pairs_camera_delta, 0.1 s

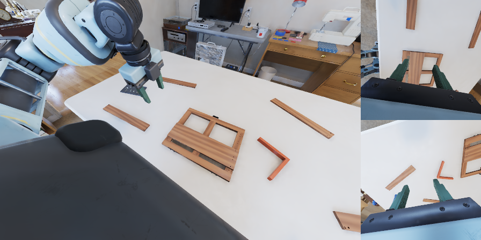R 417 148 144, 12 50 86, -82 -44 37, 62. L -89 -94 407, 12 49 86, 56 -75 36, 62. Base. Head 35 50. Camera 1255, 0 -64 -77

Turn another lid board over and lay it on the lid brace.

R: position x=-1 y=+0 z=+0 rotation rx=+0.0 ry=+0.0 rz=+0.0 | L: position x=+0 y=+0 z=+1 | base forward=-13 left=+31 turn_left=-0.1
